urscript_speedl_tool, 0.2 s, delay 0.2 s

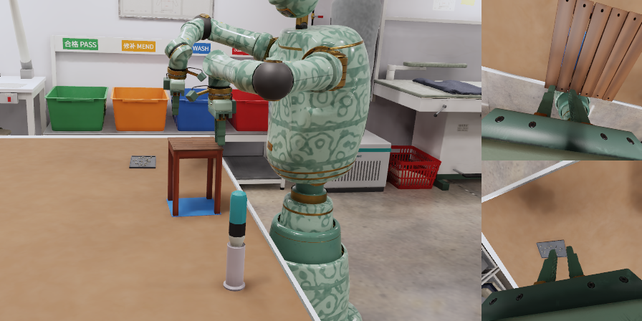R -211 357 1795, -6 98 19, 17 20 -96, 19. L -41 370 1456, 5 100 1, -24 1 97, 27. Base. Camera 588, 1 28 96, 100 -5 0

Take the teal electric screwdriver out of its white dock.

speedl(in_tool([-0.105, -0.060, 0.179, -0.06, -0.04, 0.67]), a=5) # right
rq_move(224) # right
speedl(in_tool([0.019, -0.131, -0.059, 0.02, 0.00, -0.40]), a=5) # left
rq_move(147) # left
set_base([0.000, 0.000, 0.00])
